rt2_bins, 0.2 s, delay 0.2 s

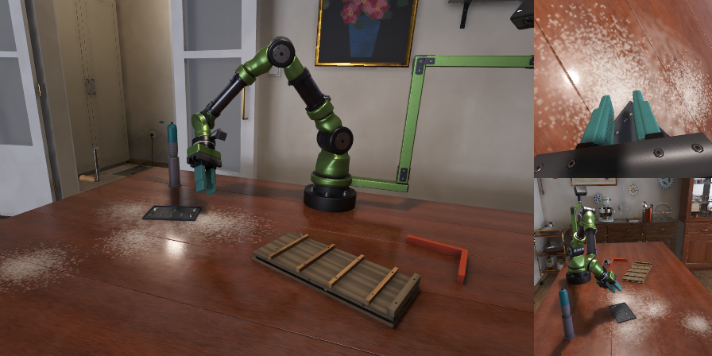R 255 -317 84, 52 32 -79, 84 -35 42, 28. Camera 1030 119 371, -91 -30 -27, -32 95 3

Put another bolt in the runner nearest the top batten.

0 137 104 122 151 138 85 180
